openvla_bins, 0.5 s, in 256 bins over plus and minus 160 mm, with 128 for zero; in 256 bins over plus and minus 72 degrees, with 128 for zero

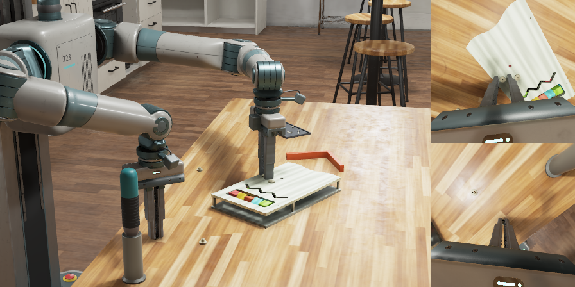R -135 199 1620, 1 95 32, -91 14 -39, 7. L 131 75 1870, 0 95 32, 31 30 -90, 26. Base. Camera 720, -1 -95 -32

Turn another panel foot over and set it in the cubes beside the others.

128 92 119 135 131 128 0 122 96 119 122 122 134 51 128 128 128
